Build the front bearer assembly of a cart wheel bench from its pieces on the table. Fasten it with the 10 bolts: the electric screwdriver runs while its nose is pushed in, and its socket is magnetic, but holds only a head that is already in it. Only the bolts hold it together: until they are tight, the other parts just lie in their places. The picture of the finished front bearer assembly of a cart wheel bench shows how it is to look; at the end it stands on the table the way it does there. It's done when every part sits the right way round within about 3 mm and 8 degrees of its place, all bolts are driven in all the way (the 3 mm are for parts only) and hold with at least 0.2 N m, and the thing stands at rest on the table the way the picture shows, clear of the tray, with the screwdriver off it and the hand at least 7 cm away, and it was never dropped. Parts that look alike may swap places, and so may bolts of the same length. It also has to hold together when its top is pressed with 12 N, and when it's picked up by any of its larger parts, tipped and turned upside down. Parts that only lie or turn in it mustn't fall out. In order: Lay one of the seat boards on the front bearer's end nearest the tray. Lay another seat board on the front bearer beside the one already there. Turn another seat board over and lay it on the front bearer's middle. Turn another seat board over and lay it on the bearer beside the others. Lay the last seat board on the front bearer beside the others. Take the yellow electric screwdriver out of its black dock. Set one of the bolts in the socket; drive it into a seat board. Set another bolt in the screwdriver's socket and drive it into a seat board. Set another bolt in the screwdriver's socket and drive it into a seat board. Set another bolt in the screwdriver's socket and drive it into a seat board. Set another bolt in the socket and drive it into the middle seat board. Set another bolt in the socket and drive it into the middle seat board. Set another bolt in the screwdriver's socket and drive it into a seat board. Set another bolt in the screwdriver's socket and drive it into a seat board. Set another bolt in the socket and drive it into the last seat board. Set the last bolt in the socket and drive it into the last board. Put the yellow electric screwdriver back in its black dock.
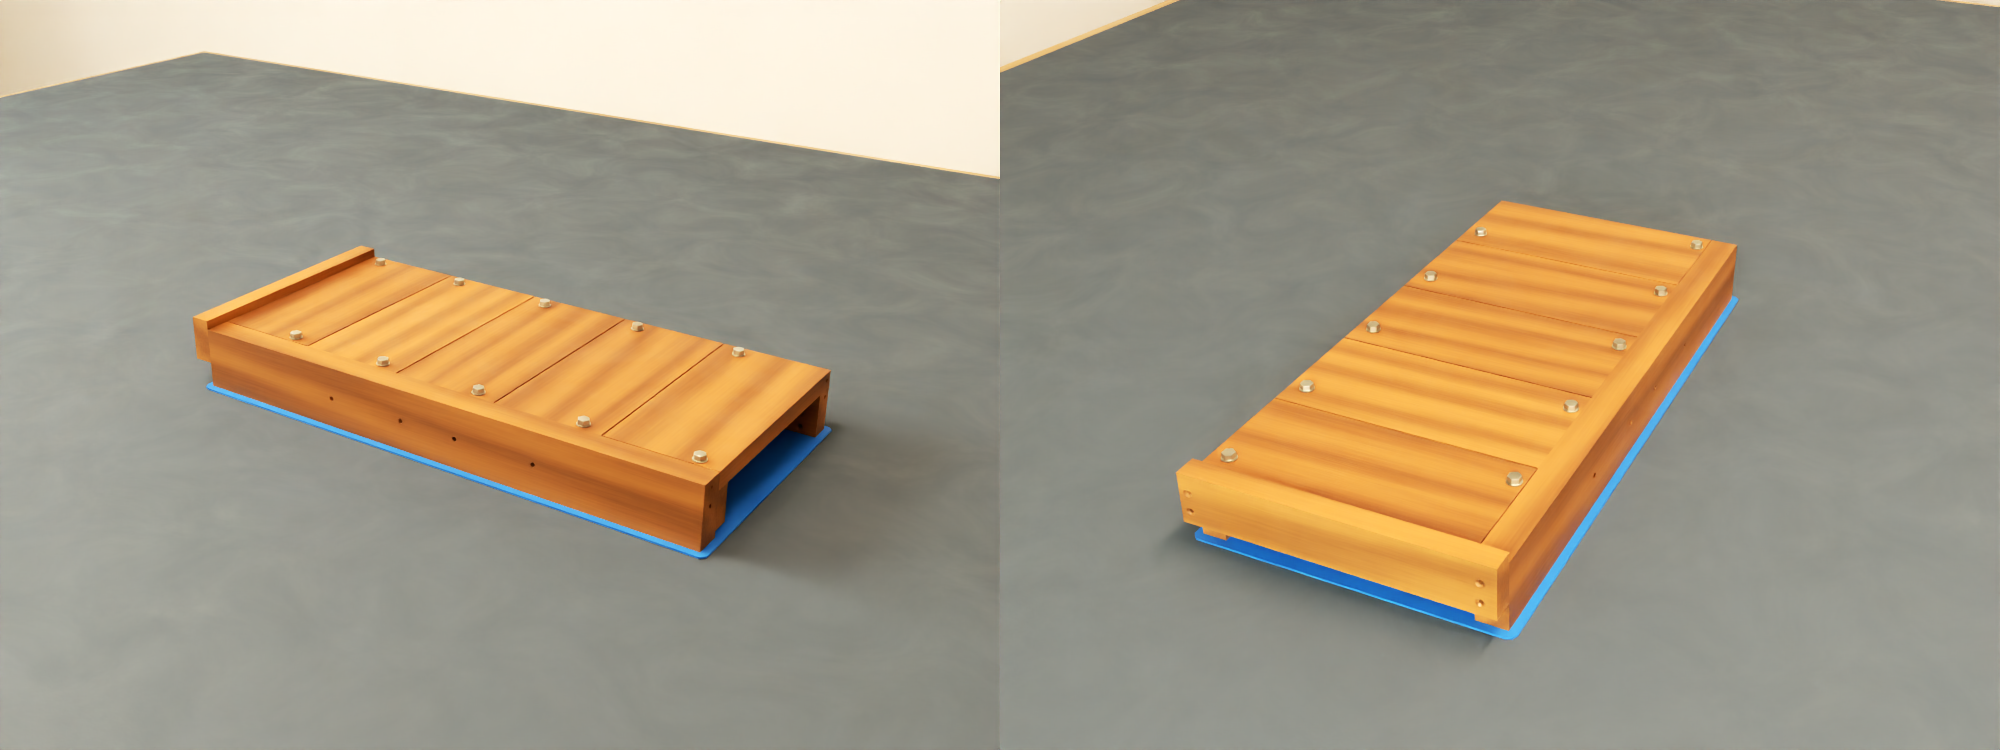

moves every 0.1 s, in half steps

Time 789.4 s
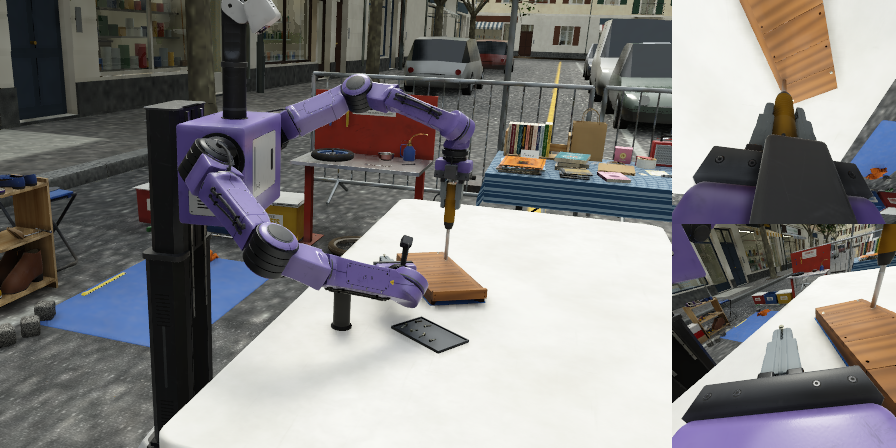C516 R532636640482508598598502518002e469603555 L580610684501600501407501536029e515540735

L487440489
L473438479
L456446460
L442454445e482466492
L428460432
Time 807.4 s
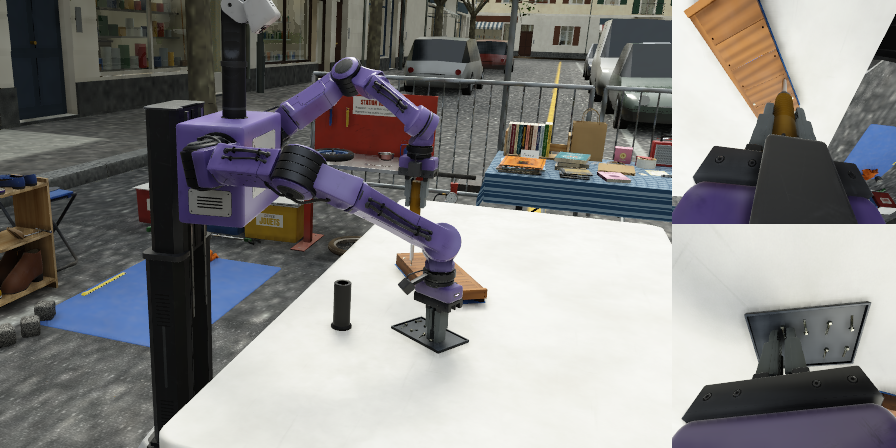C516 R557657572504600501434502575010e482564558 L554607669501600501407501536029e508528735

L500502500
R498502499 L500502500
hold
R500500500500500500490
hold
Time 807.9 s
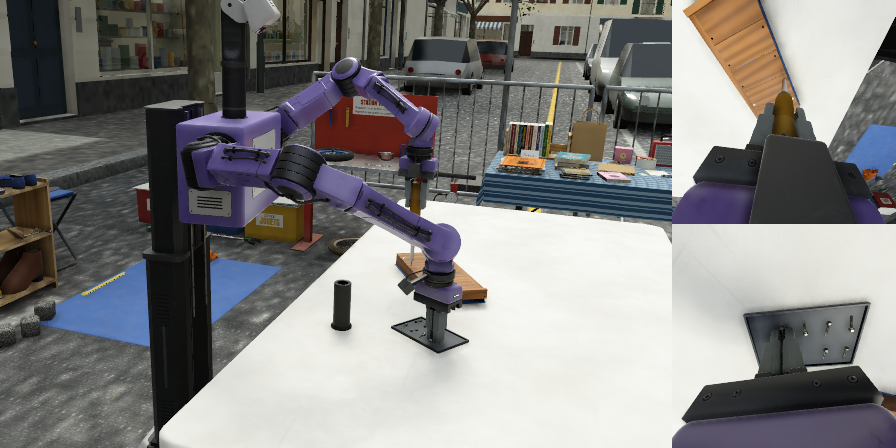C516 R557657572504600501434502575002e482564558 L554607670501600501407501536029e508528735

hold
hold
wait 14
R500494500 L499500502
R499486502 L499502502
R497470501 L499506502
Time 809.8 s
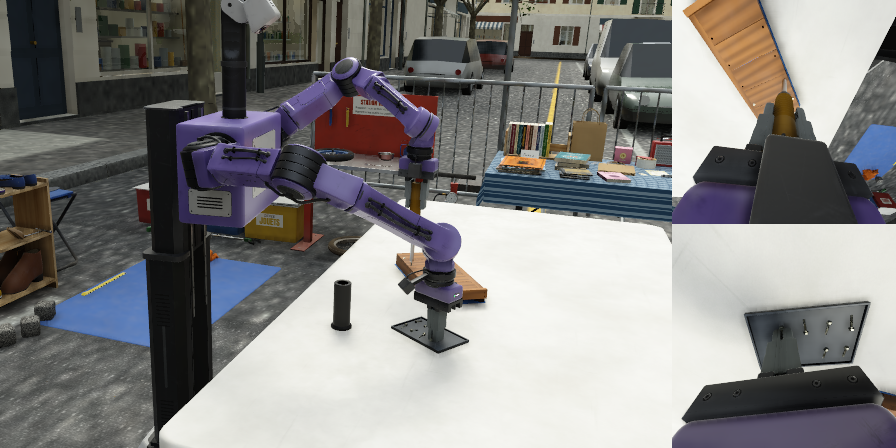C516 R557656572504600501434502575002e482564558 L554608670501600501407501536029e508528735

R497456501502498501500 L498508499
R496448507506488500500 L498510499
R494452517511472499500 L498512499
R489462532517450499500 L500512500
R486476544524430497500 L500514500
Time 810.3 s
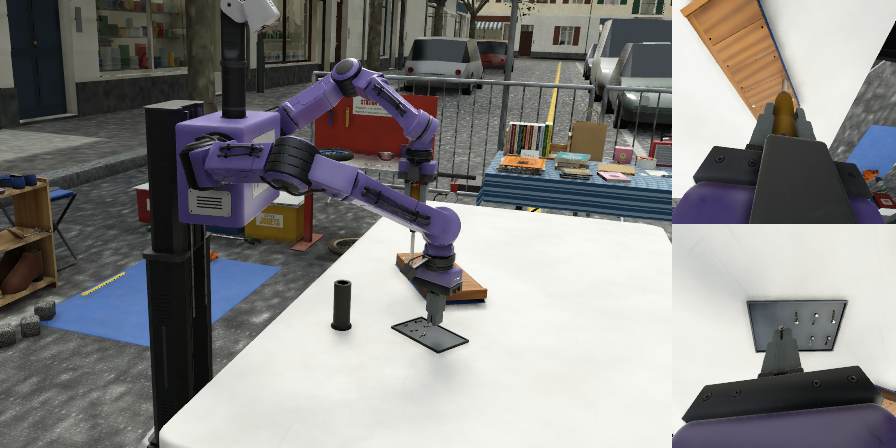C516 R556647575504600507424498565002e479560556 L554610669501600501407501536029e508529735

R485486552530414493500 L500514500
R481494557533404488500
R481494559536400480500
R479494563538400475500
R480492561539402471500
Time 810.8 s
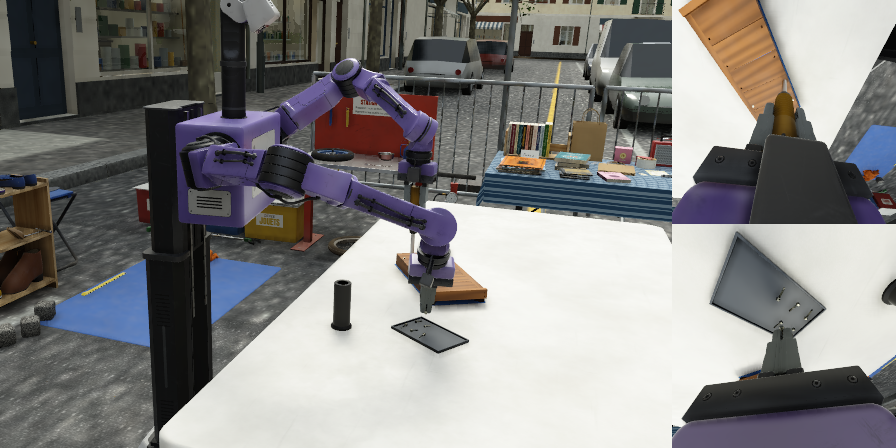C516 R552645587499595531400499501002e476563553 L553610669502600501407501536029e508529735

R478494560540404467500
R478494560542406461500
R478494560542408455500 L502510501
R481492559544412449500
R479490558543414445500
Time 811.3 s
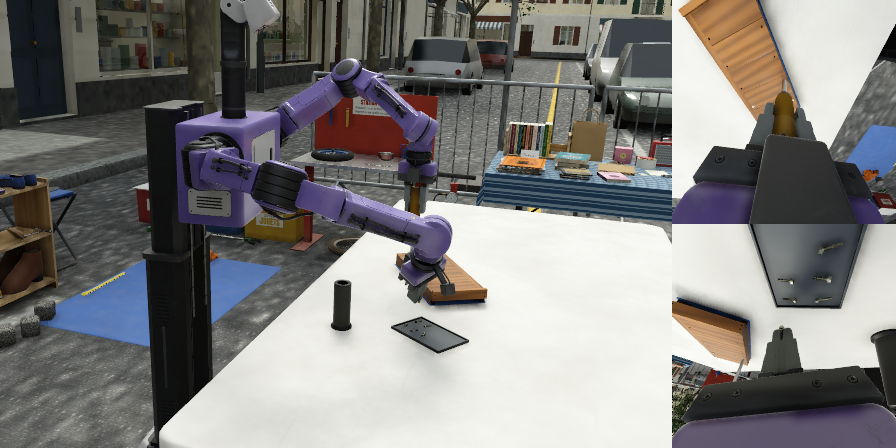C516 R547643600494582556427535441002e474571550 L554610669501600501407501536029e509529735

R479490558545418441500
R478490560546422437500
R478490560547426433500
R478490560547430429500
R479490556548436425500
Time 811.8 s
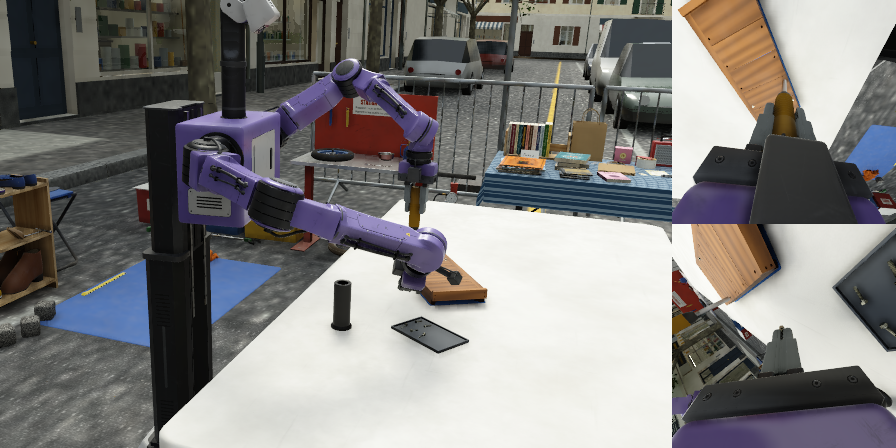C516 R542641613489564576492576435002e472579549 L554610669501600501407501536029e509529735

R482490555549440421500 L501510503
R482488555550446418500
R482488555551450416500
R482488555550454413500
R480490554550460411500
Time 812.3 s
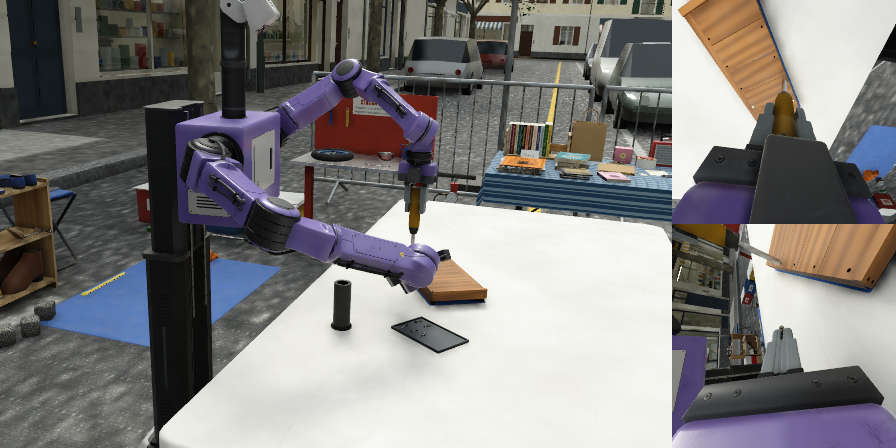C516 R538639625485541590560576476002e471589550 L554611669501600501407501536029e509529735

R480488554551466409500
R481488553553470410500
R482488549550476413500 L500510500
R483490545545482420500
R487492534536490436500
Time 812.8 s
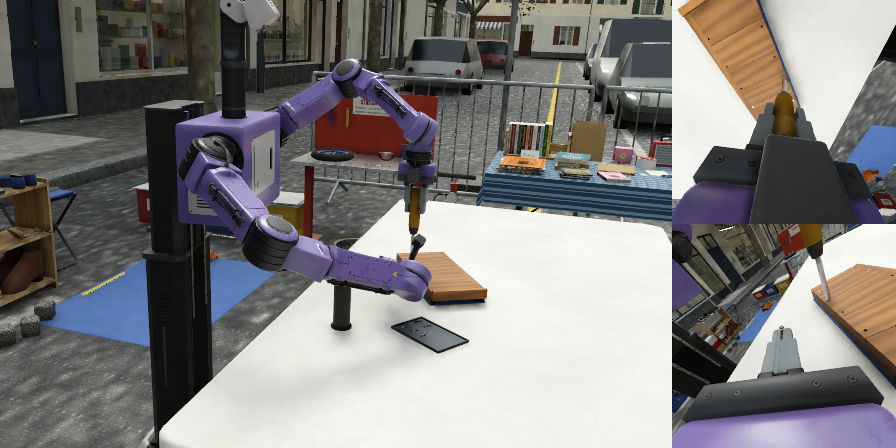C516 R533637636483516597596524513002e469600554 L554611669501600501407501536029e509529735

R491494527526494454500
R496496513515496473500 L501510503
hold
hold
hold
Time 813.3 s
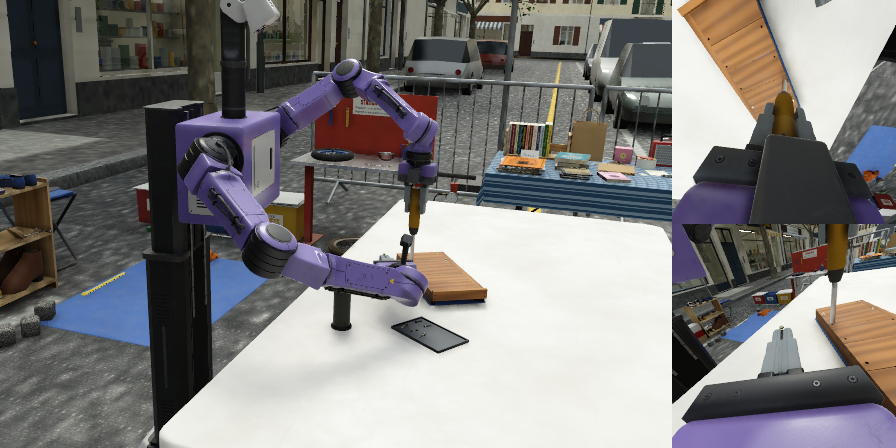C516 R532636639482508598598501518002e469603555 L554611670501600501407501536029e509530735

L500510500
hold
hold
L502510501
L502512501
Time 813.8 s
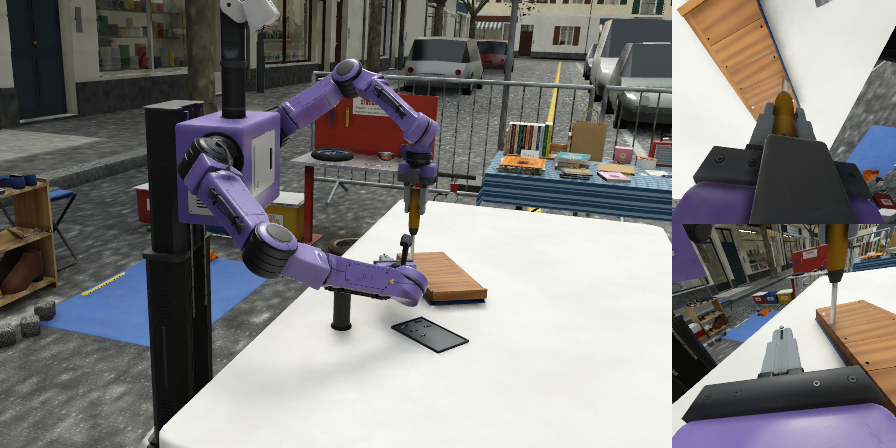C516 R532636639482508598598502518002e469603555 L554611669501600501407501536029e509530735

hold
hold
R502502501
hold
hold
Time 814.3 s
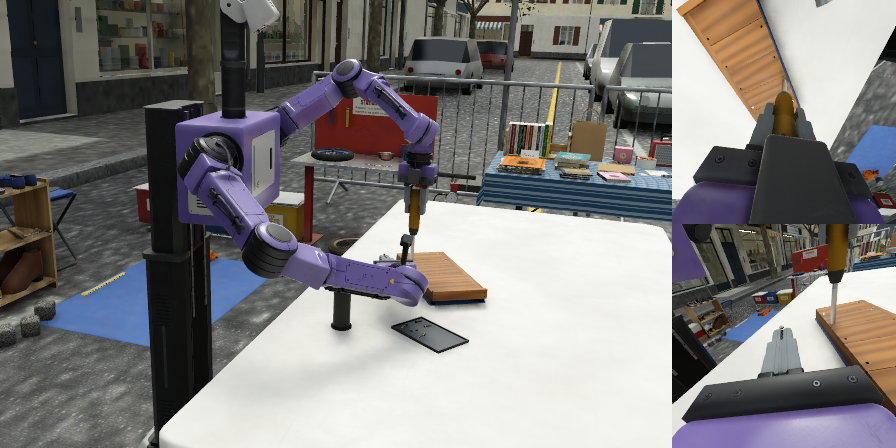C516 R532636639482508598598502518002e469603555 L554611669501600501407501536029e509530735

hold
hold
L499510502
hold
hold
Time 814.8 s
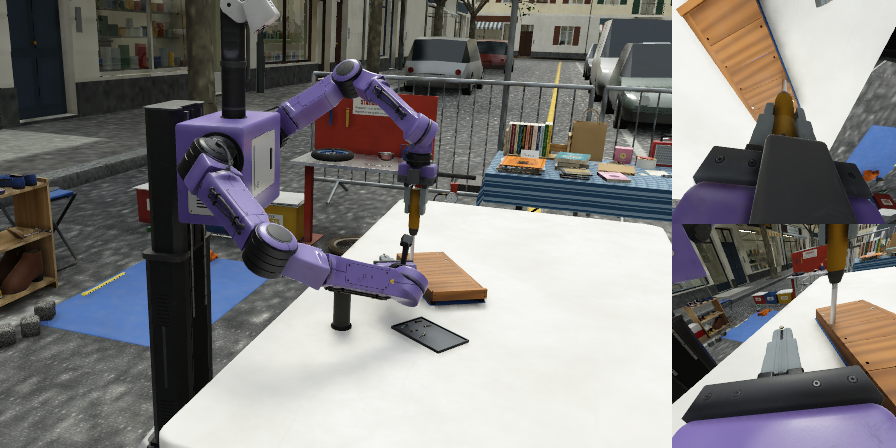C516 R532636639482508598598502518002e469603555 L554612669501600501407501536029e509530735

L502510501
hold
hold
hold
L499512502
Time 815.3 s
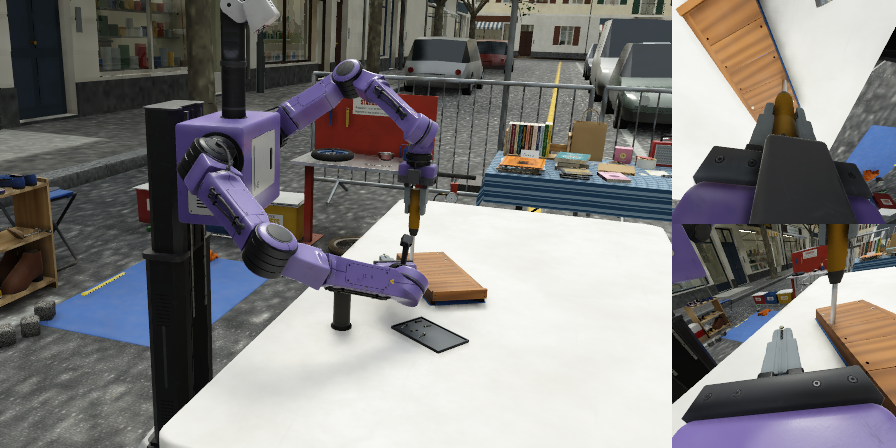C516 R532636639482508598598502518002e469603555 L554612669501600501407501536029e509530735

hold
hold
L502510501
hold
hold
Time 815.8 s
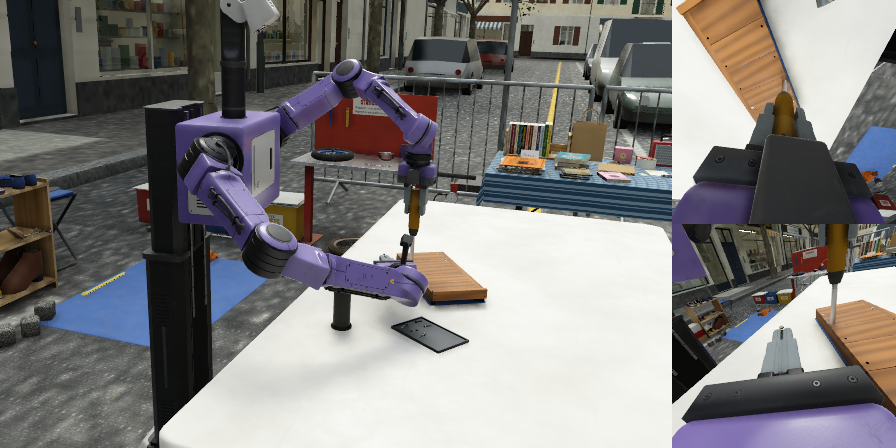C516 R532636639482508598598502518002e469603555 L554612669501600501407501536029e509530735

hold
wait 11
L502508501
L502504501
L502494501
L499482502
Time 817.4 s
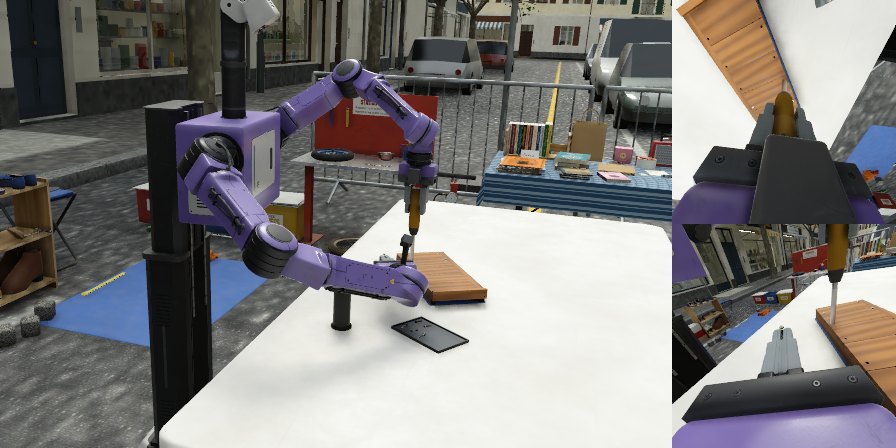C516 R532636639482508598598502518002e469604555 L554611669501600501407501536029e509530735

L500466500
L497448497
L487430483e485480495
L473428466
L462430443
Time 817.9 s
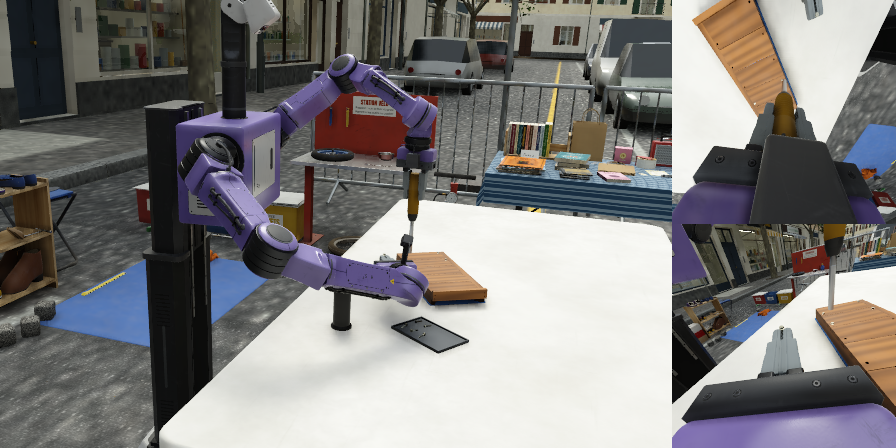C516 R532636640482508598598502518002e469604555 L551600666501600501407501536029e506526734

L450434427
L441436415
L436440412
L440454415
L445470423
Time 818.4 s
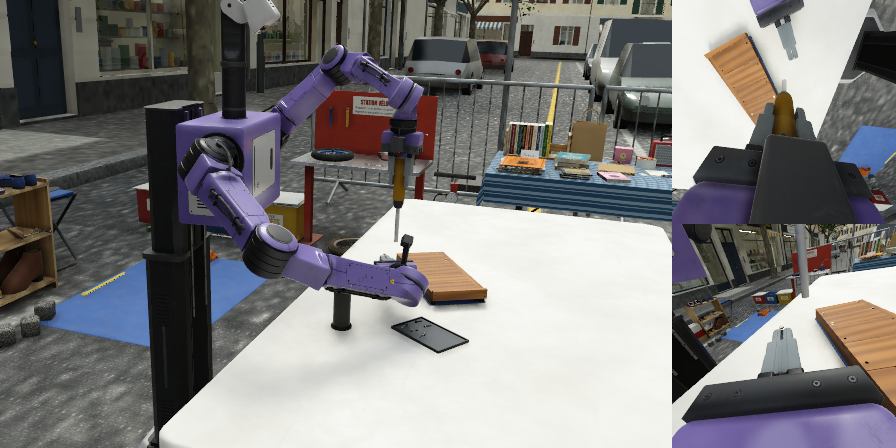C516 R532636639482508598598502518002e469604555 L539587648501600501407501536029e501520723

L457492438
L466506451
L477512467e503506478
L484512478
hold
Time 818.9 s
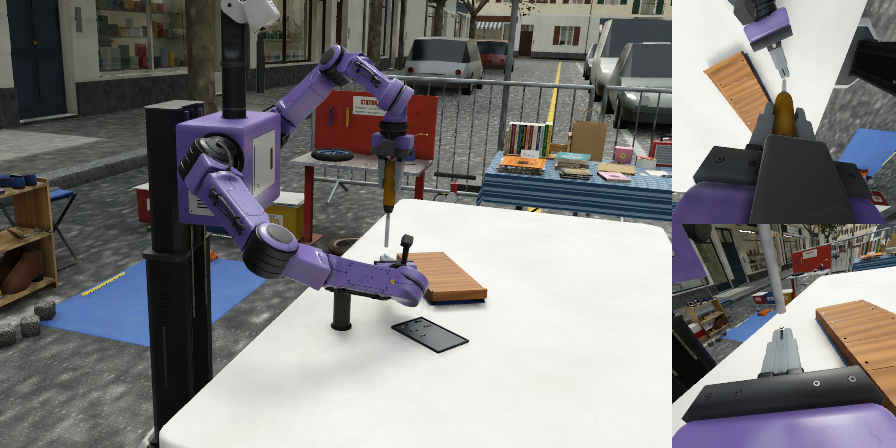C516 R532636639482508598598502518002e469604555 L533589639501600501407501536029e499520715

hold
hold
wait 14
L498500499
L498502499
L497508501
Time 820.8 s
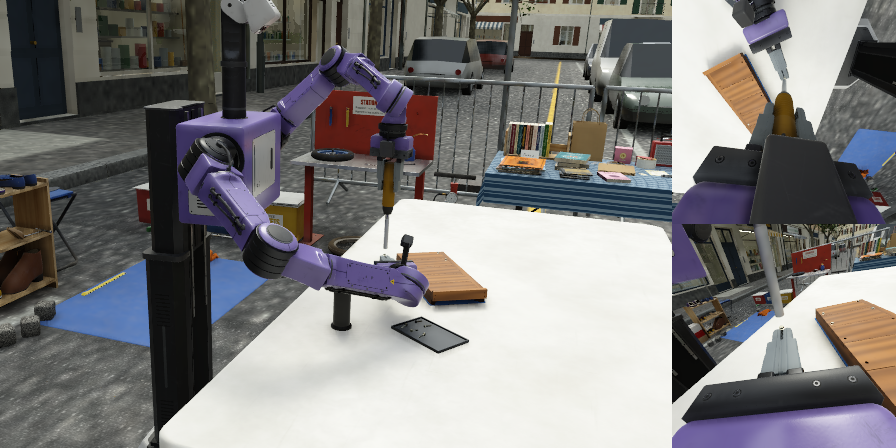C516 R532636639482508598598502518002e469604555 L533589639501600501407501536029e499520715

L497514501
L498518499
L498518499
L498516499
L498512499
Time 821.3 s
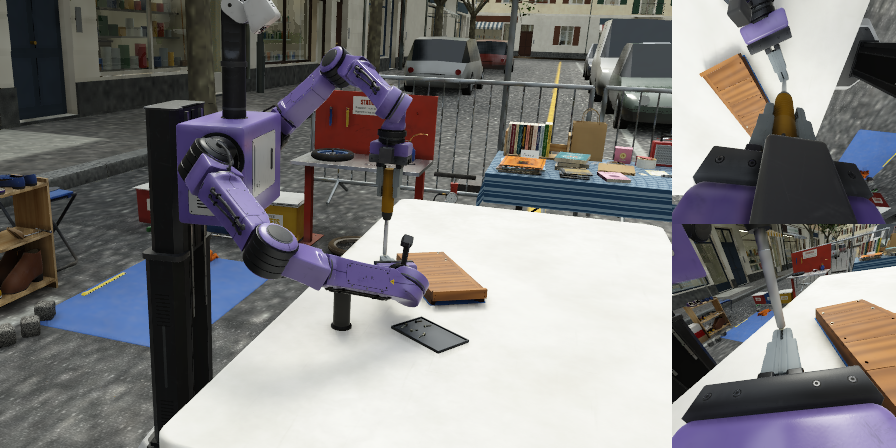C516 R532636639482508598598502518002e469604555 L533593639501600501407501536029e500521715

L498510499
L500510500
L500512500
L500512500
L499510502
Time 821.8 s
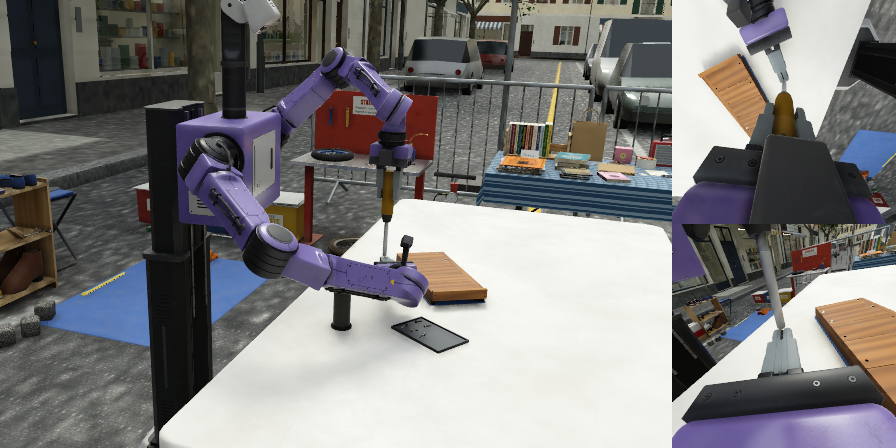C516 R532637639482509598598502518002e469604555 L533594639501600501407500536029e500521714

hold
hold
L500504500
L500500500
L500498500
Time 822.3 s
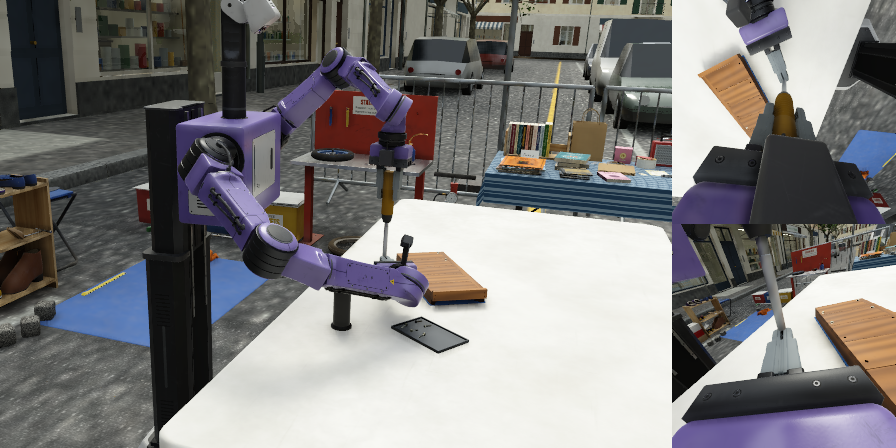C516 R532636639482509598598502518002e469604555 L533594639501600501407500536029e501521714

L500496500
L499496502
hold
hold
L500498500
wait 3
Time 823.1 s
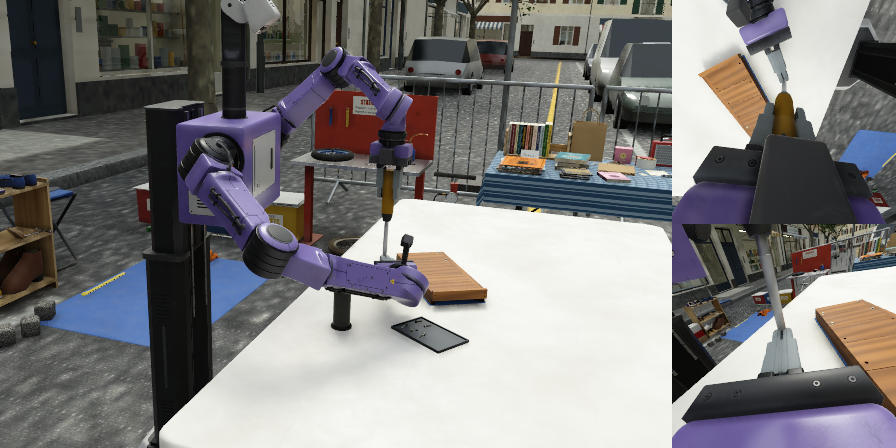C516 R532636639482508598598502518002e469604555 L533594639501600501407500536029e500521714

hold
hold
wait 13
R498500499500500500515
R498500499500500500508
hold
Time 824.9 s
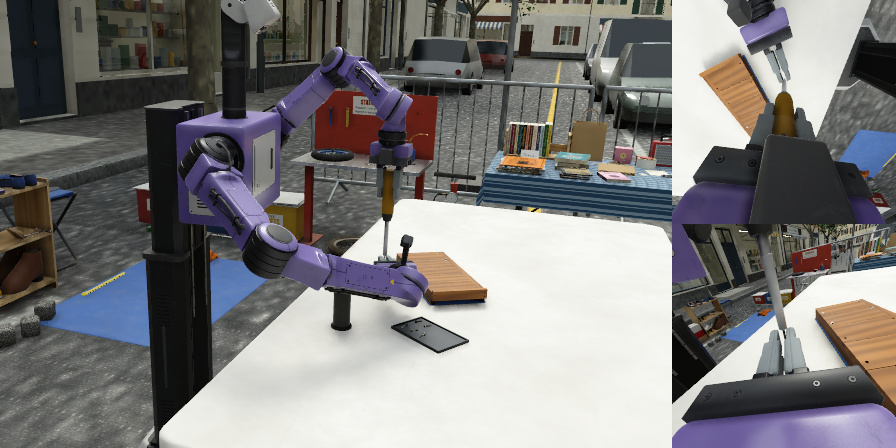C516 R532636639482508598598502518010e469604555 L533594639501600501407501536029e500521714

R499498502
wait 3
R500500500
hold
R500500494 L500490500
R501498484 L502482501
R504500468495500503500 L512474508
R509500453488500504500 L526472517
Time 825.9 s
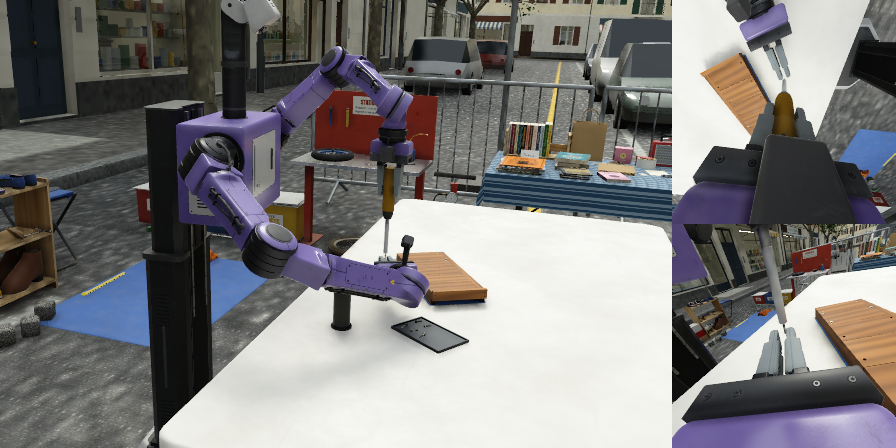C516 R532636637482508598598502518010e468603555 L533592639501600501407501536029e500520714

R514504437473498512500 L553480532
R517504428458498520500 L575492546
R517510423441500527500 L595504557
R520514420431502532500 L604512562
R521516418422506533500 L607514565e537542521
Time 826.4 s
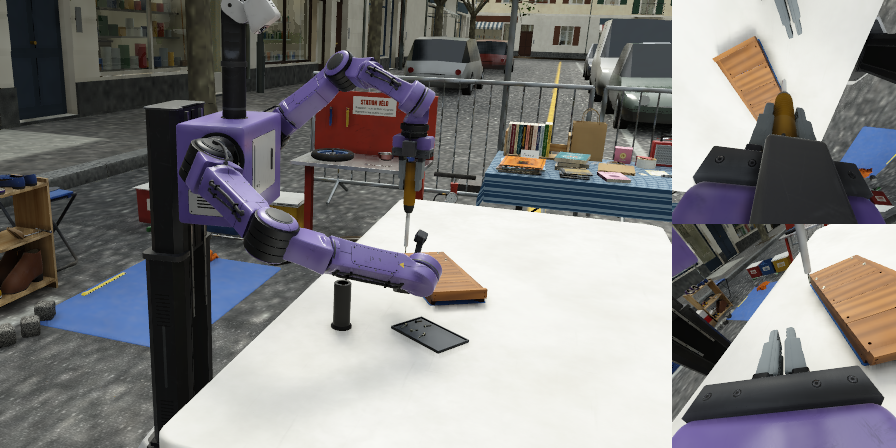C516 R536637622479536591596522514010e470593551 L549590648501600501407500536029e504524718

R521514418420510533500 L607514565
R521512416417514529500 L608514567
R522512413418518526500 L608516567
R521510410417522521500 L601520563
R520508408417526517500 L589526555
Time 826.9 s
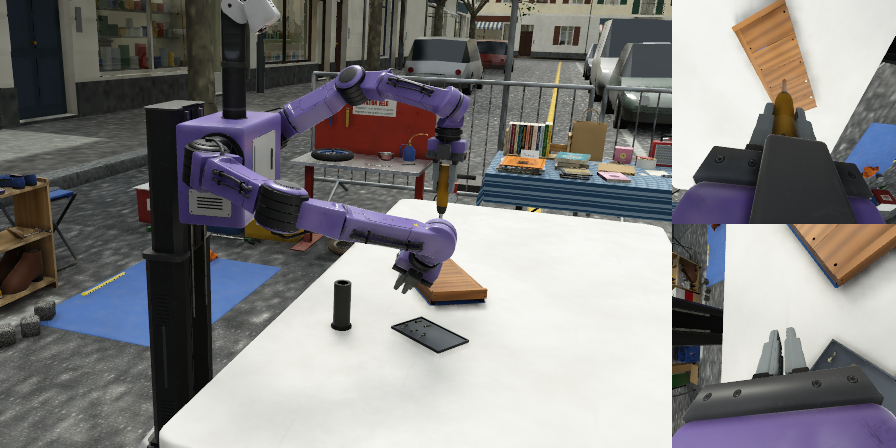C516 R540640604475577559589542483010e475578551 L572594662500600501407500536029e512534720

R520506408416528512500 L570532544
R520506406417530509500 L549534529
R522504408417532502500 L527532515
R522504408418534498500 L511526506
R520510420428530495500 L502516501
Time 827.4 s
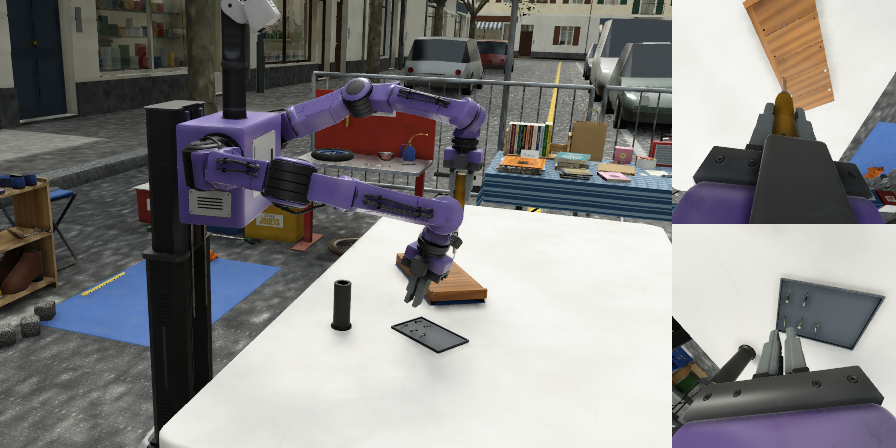C516 R545641584478597511578524442010e479567555 L583601669501600501407501536029e515542719

R516516432439526493500
R511530453456518494500
R507540471472510495500
R502540486484504497500
R499532496
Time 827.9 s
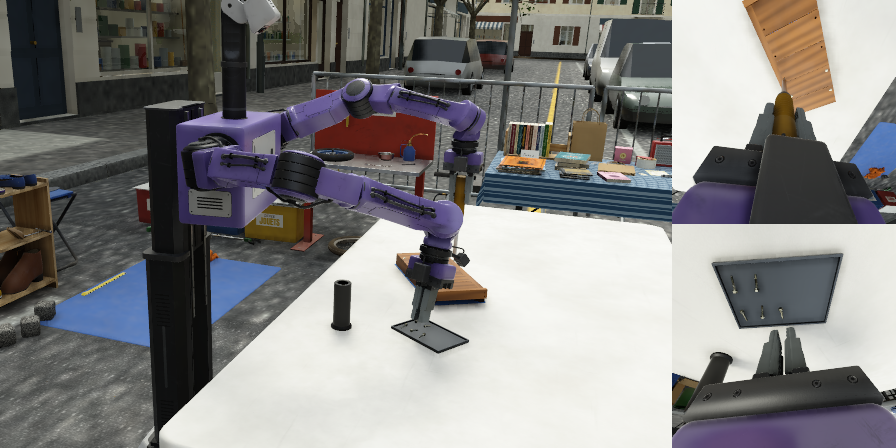C516 R548647573481597483569501428010e482566558 L583602669501600501407501536029e516542719

R500520500
R497510501
hold
hold
hold
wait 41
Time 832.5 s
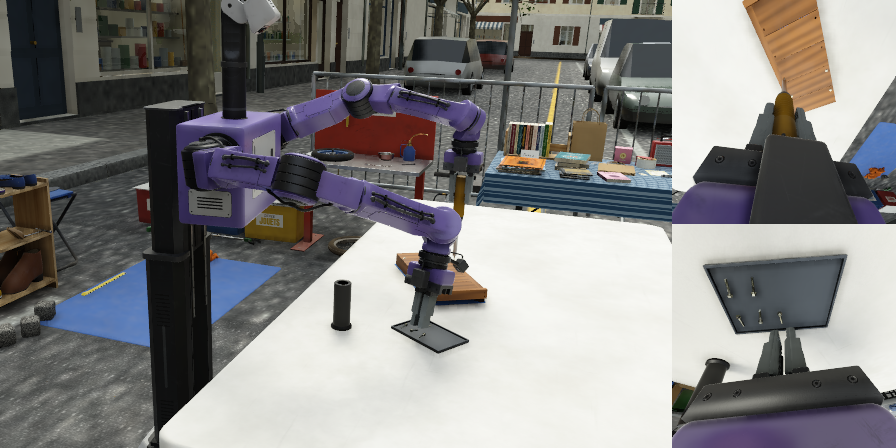C516 R548649573482597482569499428010e482567558 L583602669501600501407501536029e516542719

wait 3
R500502500 L498500499
R502506501 L499502502
R501514503 L499508502
R503522503 L501514504
R503524503500502500500 L501516503
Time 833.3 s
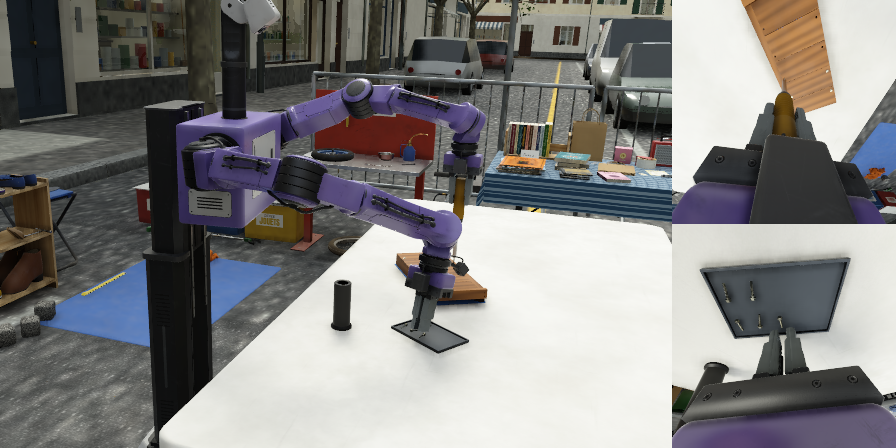C516 R548652574482597482569499428010e483569559 L583604669501600501407501536029e516542719

R501524503 L503514503
R499520504 L501512503
R499514502500500500497 L499508502
R499508502 L499506502
L499504502
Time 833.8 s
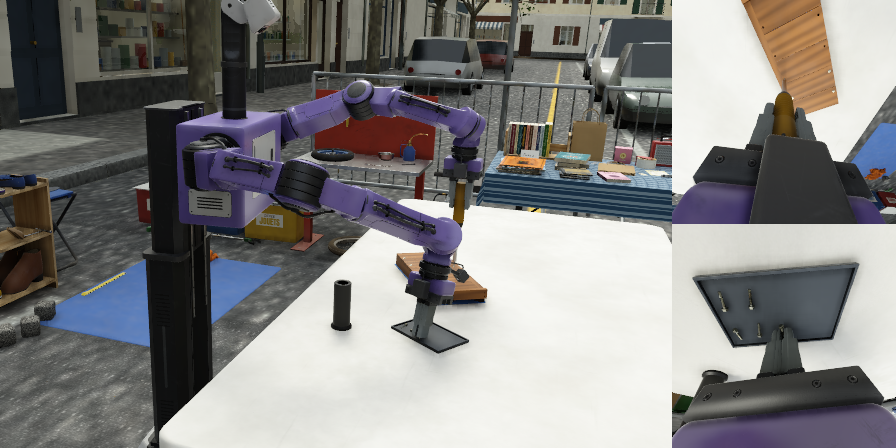C516 R548656574481597482569500427003e484571560 L583607669501600501407501536029e516543720

hold
R500502500 L498502499
R501502503
R503500503
R504500506504500495500
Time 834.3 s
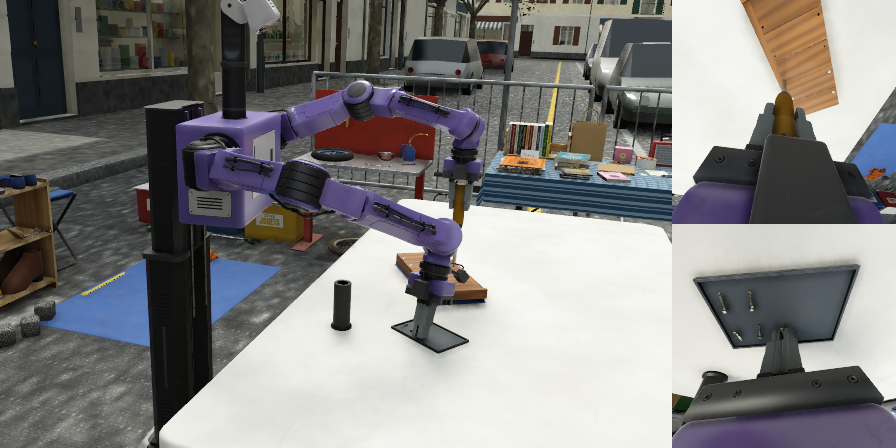C516 R549656574482597482569500428003e484571561 L583607669501600501407501536029e516544720

R506502506509500492500 L499498502
R504504506515500486500
R503504503519500481500
R501506503519500481500
R500504500516500484500
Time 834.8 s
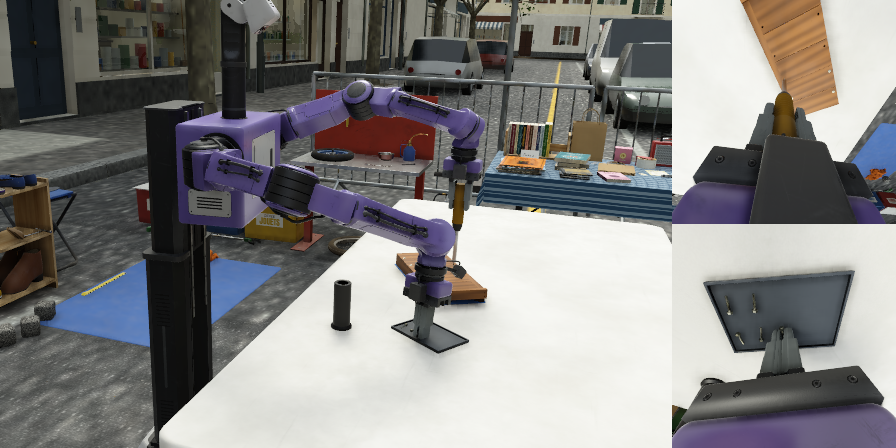C516 R549657575493599493569500428003e479572555 L583607669501600501407501536029e516543720

R498504499510500489500
R498502499
hold
hold
R498502499500500500495
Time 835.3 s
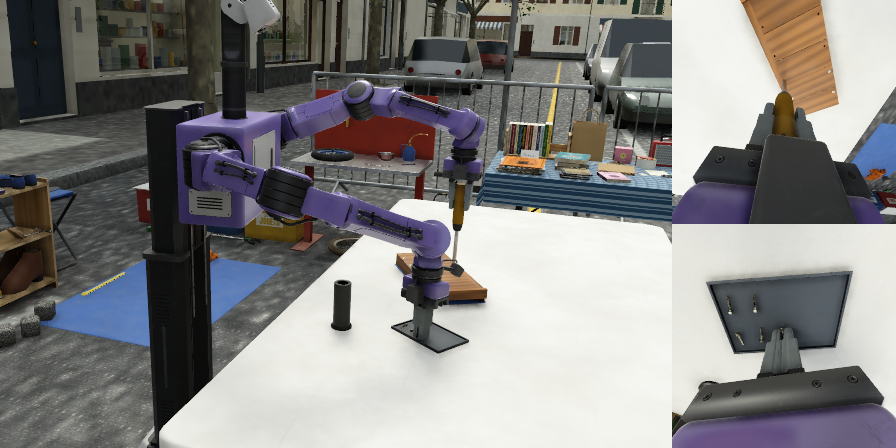C516 R549657575497600496569500428003e476573552 L583607669501600501407501536029e516543720

hold
hold
hold
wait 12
R499500497
R499496497 L501500498
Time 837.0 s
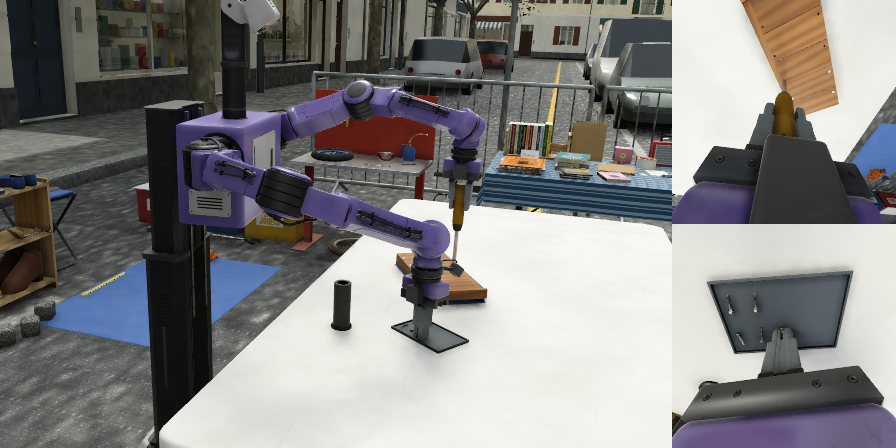C516 R549657575497600497569500428002e476573552 L583607669501600501407501536029e516543720

R501488498 L501502498
R500472500 L498506499
R499458504502500501500 L498508499
R495450515510494501500 L497512501
R493450529518488502500 L498512499
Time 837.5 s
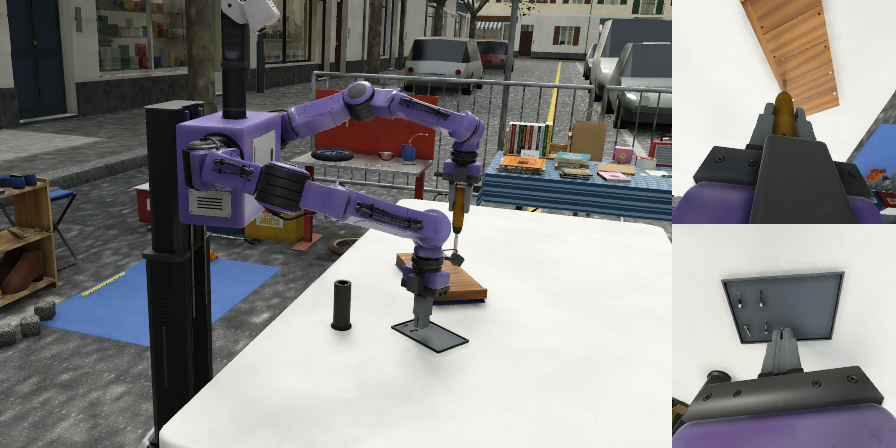C516 R549650577496600499570502429002e475570551 L583609669501600501407501536029e517544720

R486460550533480502500 L500512500
R483472570547472503500 L500514500
R479482590560466503500
R476484599567462501500
R474486605573460497500
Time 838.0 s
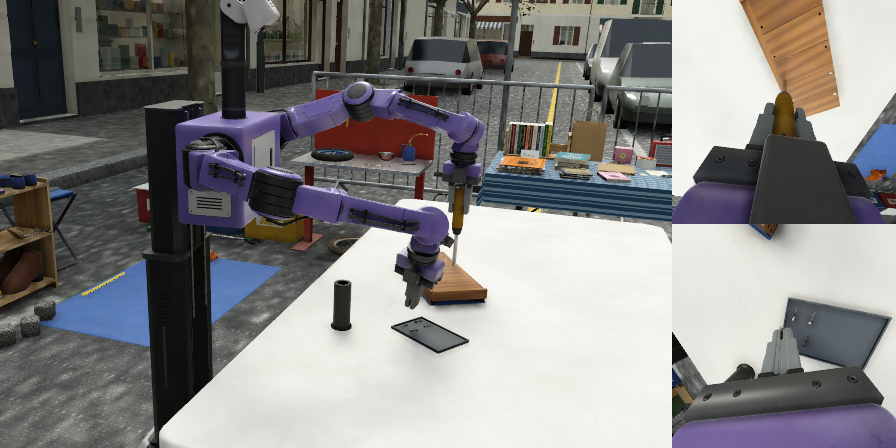C516 R544644593491593535584526452002e472572549 L583610669501600501407501536029e517544720

R471486606575460491500 L501510503
R472484604576464485500
R474482605577468483500
R474480603578470479500
R475480601579474478500 L500510500
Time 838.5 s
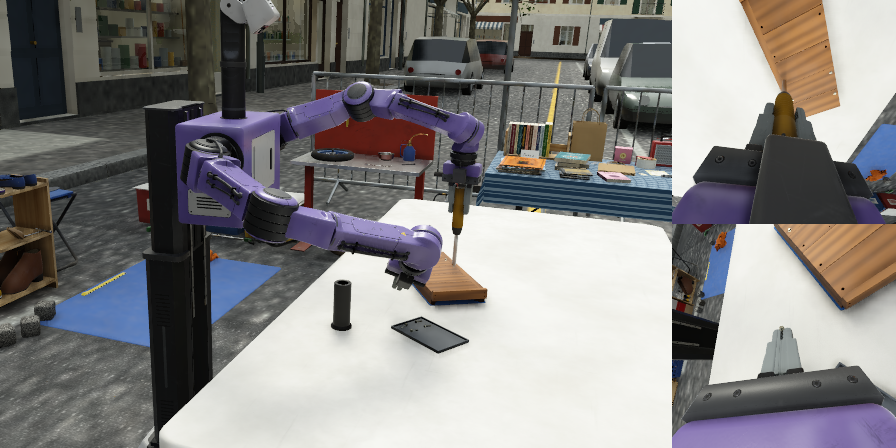C516 R538641616485563576595531493002e470583548 L583610669501600501407501536029e517544720

R473480601578478473500
R474480597579482471500 L499512502
R477480589575486472500
R480480580568490474500
R486484563553496480500
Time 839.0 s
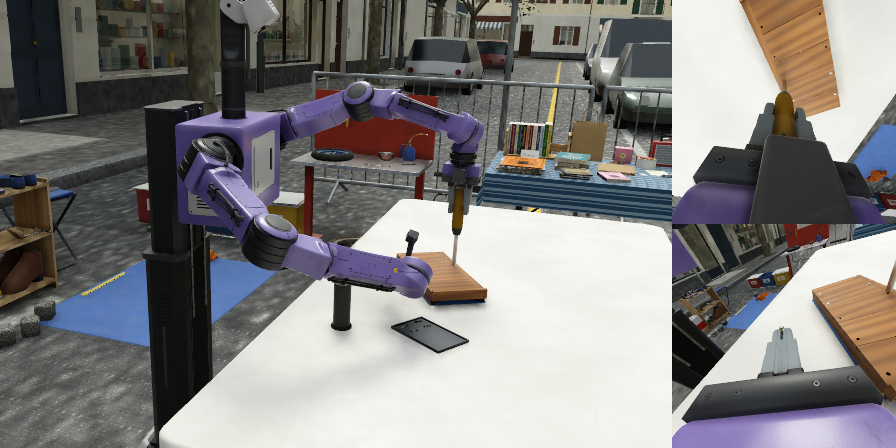C516 R533637635482519596598509517002e469598552 L583610669502600500407501536029e517544720

R489488547539498485500
hold
R498498512509500497500 L500512500
hold
hold
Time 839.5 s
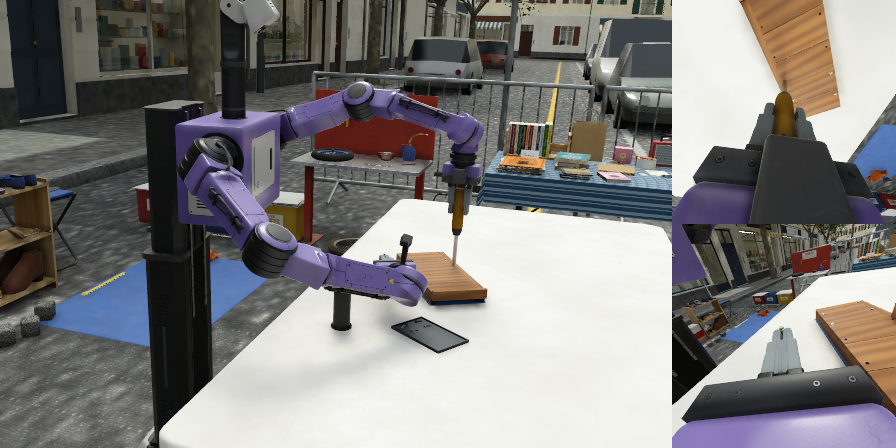C516 R532635639482508598598502518002e469603555 L583611669502600501407501536029e517544720

hold
L502512501
hold
hold
hold
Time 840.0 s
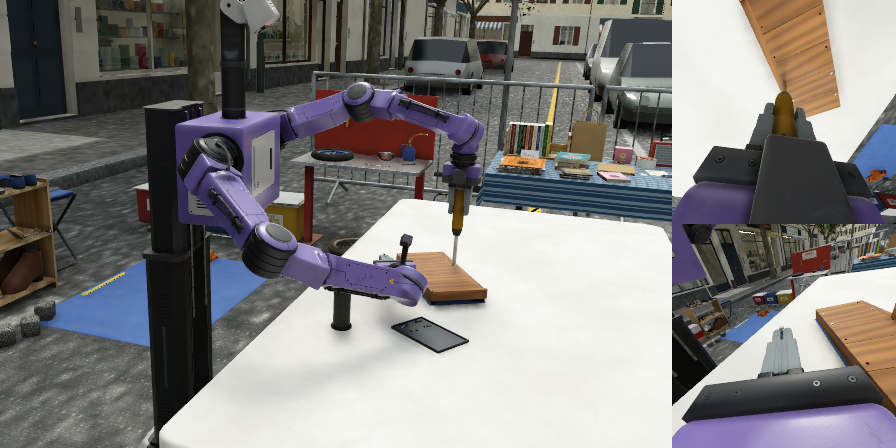C516 R532635640482508598598502518002e469603555 L583611669501600501407501536029e517545720

hold
hold
hold
hold
hold
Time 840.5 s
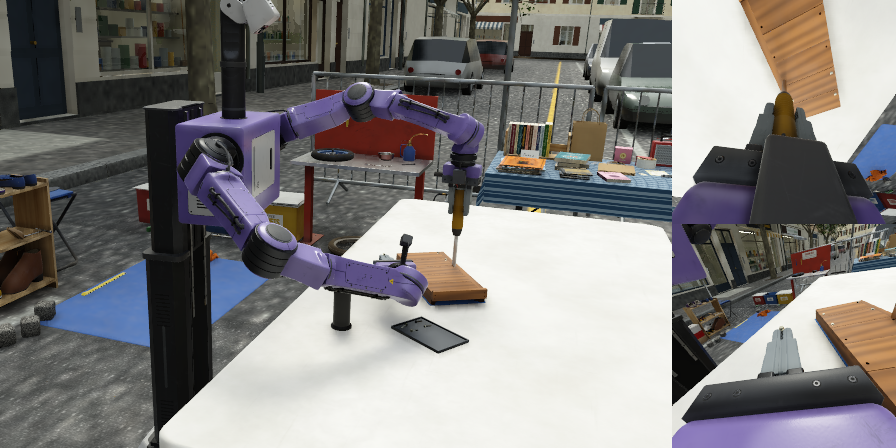C516 R532635640482508598598502518002e469603555 L583611669501600501407501536029e517545720

L501512503
hold
hold
hold
L500512500
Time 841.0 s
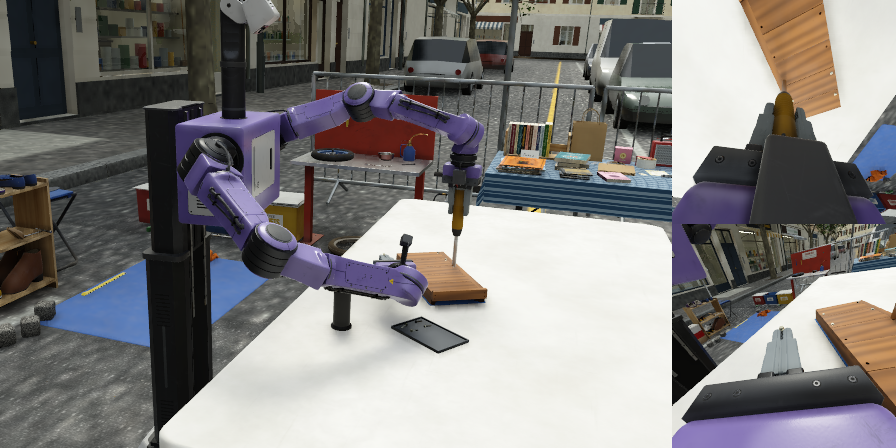C516 R532635640482508598598502518002e469603555 L583611669501600500407501536029e517545720

hold
hold
hold
hold
hold
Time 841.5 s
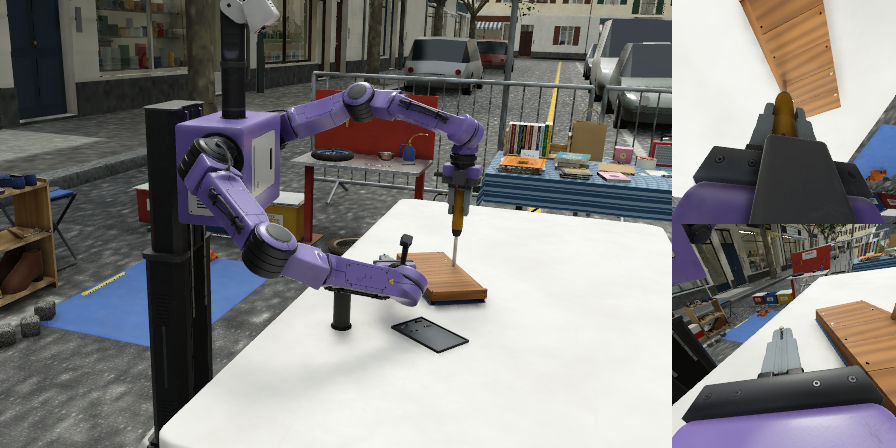C516 R532635640482508598598502518002e469603555 L583611669501600501407501536029e517545720

L502512501
hold
hold
R502502501
hold
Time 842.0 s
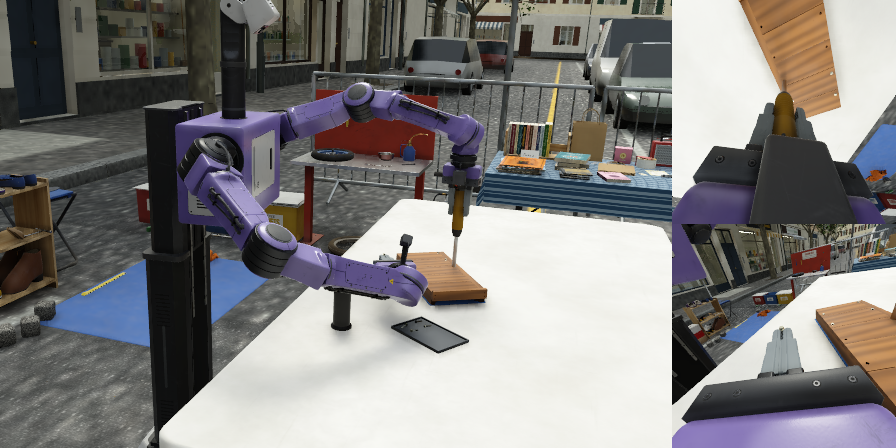C516 R532635640482508598598502518002e469603555 L583611669501600501407501536029e517545720

hold
hold
L500512500
hold
hold
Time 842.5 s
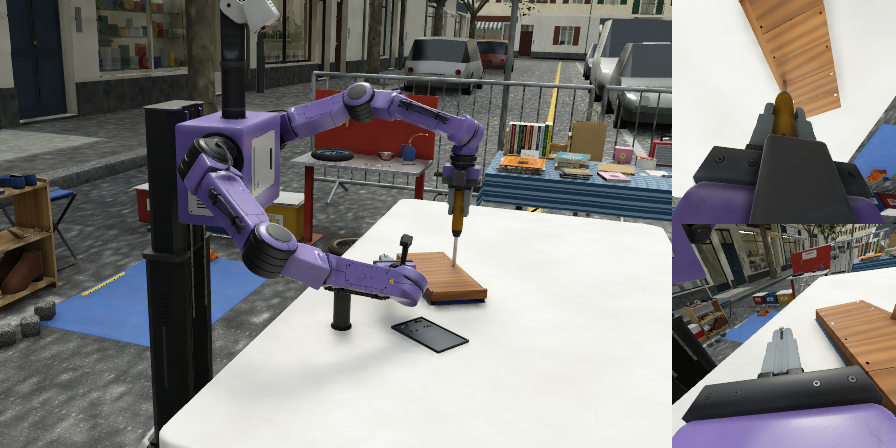C516 R532636640482508598598502518002e469603555 L583612669501600501407501536029e517545720

hold
L502512501
hold
hold
hold
